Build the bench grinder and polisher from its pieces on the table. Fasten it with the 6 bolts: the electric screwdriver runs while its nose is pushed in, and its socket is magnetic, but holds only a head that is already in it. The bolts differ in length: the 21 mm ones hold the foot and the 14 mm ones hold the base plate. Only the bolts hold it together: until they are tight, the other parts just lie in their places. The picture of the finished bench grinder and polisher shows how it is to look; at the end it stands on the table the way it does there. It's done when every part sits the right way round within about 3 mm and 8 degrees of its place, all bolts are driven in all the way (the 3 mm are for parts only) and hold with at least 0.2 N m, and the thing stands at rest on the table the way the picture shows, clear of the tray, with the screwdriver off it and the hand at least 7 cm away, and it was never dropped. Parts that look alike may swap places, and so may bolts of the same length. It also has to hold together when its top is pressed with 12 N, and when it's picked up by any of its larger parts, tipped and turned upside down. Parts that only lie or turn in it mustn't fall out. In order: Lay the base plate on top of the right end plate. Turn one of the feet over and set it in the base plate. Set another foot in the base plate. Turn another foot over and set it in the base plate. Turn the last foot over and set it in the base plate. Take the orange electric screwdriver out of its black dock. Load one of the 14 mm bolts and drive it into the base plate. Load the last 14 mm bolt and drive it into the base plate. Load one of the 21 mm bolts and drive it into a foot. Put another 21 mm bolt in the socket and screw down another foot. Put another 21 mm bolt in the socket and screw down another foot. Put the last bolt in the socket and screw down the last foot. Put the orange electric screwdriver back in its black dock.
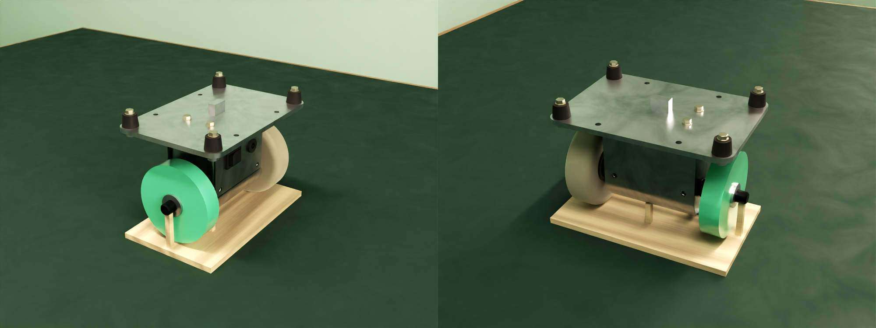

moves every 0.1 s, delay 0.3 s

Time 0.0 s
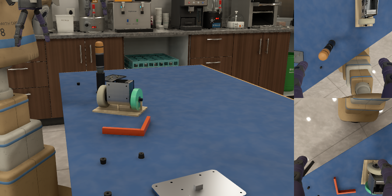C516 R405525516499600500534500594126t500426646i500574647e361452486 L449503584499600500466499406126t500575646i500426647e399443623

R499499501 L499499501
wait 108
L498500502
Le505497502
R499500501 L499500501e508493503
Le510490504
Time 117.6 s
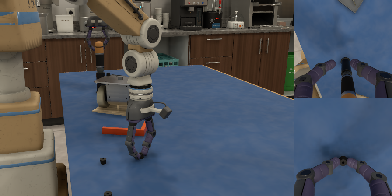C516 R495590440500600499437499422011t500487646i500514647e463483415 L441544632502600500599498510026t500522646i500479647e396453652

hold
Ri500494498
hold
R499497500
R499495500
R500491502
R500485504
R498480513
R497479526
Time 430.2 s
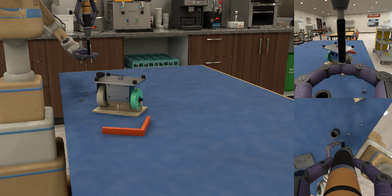C516 R434514602501600500428501431030t500476646i500523646e436426549 L433550602544501410410500456000t500505629i500494630e369526704

hold
hold
hold
hold
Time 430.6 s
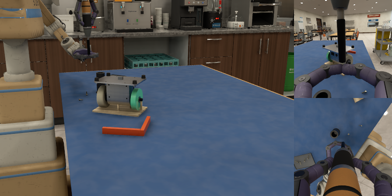C516 R434514602501600500428501431030t500477646i500523646e436426549 L433550602544501410410500456000t500505629i500494630e369526704

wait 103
Lt500495497i500510494
R499497499 L499499500t500491494i500516489
R499495499 L498499501t500488492i500519485
R499490499 L496499507502500499500i500519486
R499484497500501500500 L494499513505500497500
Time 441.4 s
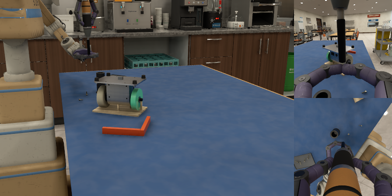C516 R434514602501600500428501431030t500476646i500523646e436426549 L433550602544501410410500456000t500505629i500494630e369526704

R501482491500508500500e495491491 L493501522513501494500t500490494i500516489
R503484484500516500500 L494502528522502491500t500489493i500519487
R505488476500523500500 L495503533529504489500t500491494i500516489
R506491471500528501500 L496504534531506488500t500497498i500508495
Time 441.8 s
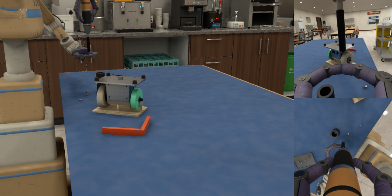C516 R434510601501600500427501432030t500476646i500523646e435425548 L431550606544505410410505457000t500505629i500495630e368524707

R506492471500528501500 L496506535533509488500t500505501i500497500
R505493474500526500500 L494507535533512489500t500504501
R503494482499518500500 L494506536533514490500t500505501i500495500
R500495490499510500500 L494506536533516490500i500497500e516463510
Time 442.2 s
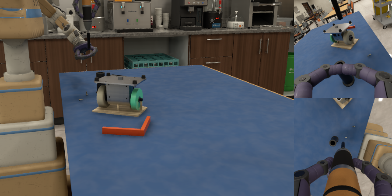C516 R436506593501600500410501457030t500476646i500523646e436423538 L430553619542531415411532468000t500505629i500495630e368511719

Re498498499 L495506536532518492500t500503500i500496500
L495507537532520494500t500502500
L495507536531521496500t500502500
L495508535530523497500t500502500i500498500
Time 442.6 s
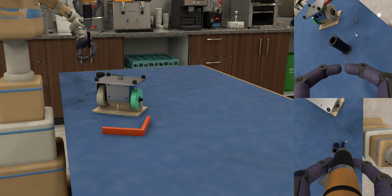C516 R438505585501600500401500484030t500477646i500523646e437424531 L427558636534566433417554511005t500511630i500490630e371497726

L496508534529524499500
L497508534529525501500t500502500i500498500
L496508532528526504500
L495508532526526506500
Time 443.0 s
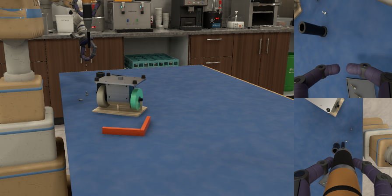C516 R438505585501600499401500484030t500477646i500523646e437423531 L424562651523586454429547552009t500513630i500488630e379485726

L494504528522523506500
L494497522517518506500
L496484514511511504500e514476486
Re500500500 L497470506505505502500e508466492
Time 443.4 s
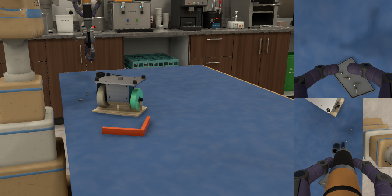C516 R438505585501600499401500484030t500477646i500523646e437423531 L422567668507599488459514590013t500515630i500486630e390477718

R499498499 L499464501502502501500e503463494
L498467499e500469495
L501473498
L499488499
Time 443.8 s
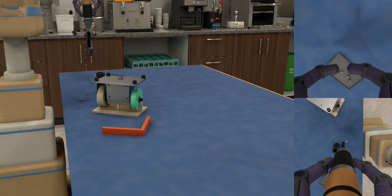C516 R438505585500600499401500484030t500477646i500523646e437422532 L421559675502600500472500596013t500515630i500486630e395467714

L499495499
hold
L499498499
hold
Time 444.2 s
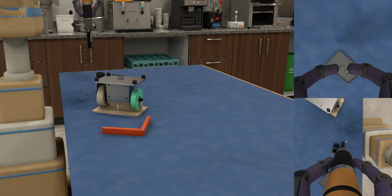C516 R438505585500600499401500484030t500477646i500523646e437422531 L421550674501600501472500596013t500515630i500486630e395458713

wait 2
B500497500
B500487500
B500473500
B500459500
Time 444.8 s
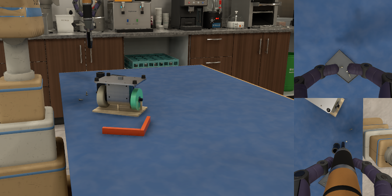C516 R438505585501600499401500484030t500477646i500523646e437422531 L421550674501600500472500596013t500515630i500486630e395458713

B500448499
B500442499
B499439499
B499440500
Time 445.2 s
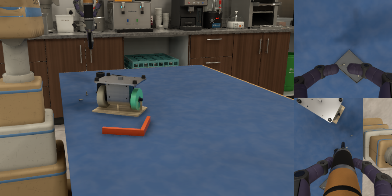C516 R442505572501600499401500484030t500477646i500523646e440423520 L425550662501600500472500596013t500515630i500486630e398458702

B500445500
B500454499
B500465499
B500480500
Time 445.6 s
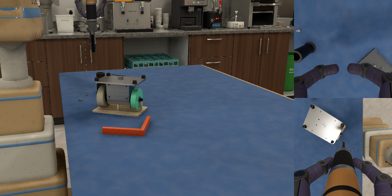C516 R448505550500600499401500484030t500477646i500523646e447422497 L431550640501600501473500596013t500515630i500486630e405458679

hold
hold
hold
hold
